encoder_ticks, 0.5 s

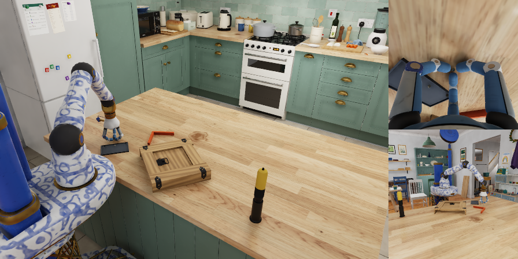R joints -39 59 -4 81 5 40 50, 496 325 0, 0 0 -100, 96 -29 0, 13, tips 0 -14 133, 13 7 133, -13 8 133. Torso joints 533. Base. Camera -385 -884 868, 71 51 -49, 58 -81 0
1601,2720,2002,2969,2108,2504,2617,13,0,-14,133,13,7,133,-13,8,133,533,0,0,2048

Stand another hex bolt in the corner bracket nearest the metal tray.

1601,2721,2002,2970,2108,2502,2617,4,0,-10,132,9,4,133,-9,5,132,533,0,0,2048
